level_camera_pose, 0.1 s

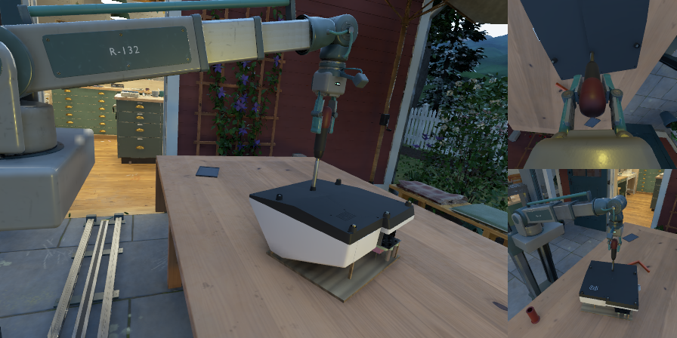R 186 84 773, 0 100 0, -82 0 -58, 33. Base. Camera 1163, 3 26 96, 100 -10 0
R547521443500600500418500442033 B500500500

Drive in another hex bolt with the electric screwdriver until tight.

R547522443500600499418499442015
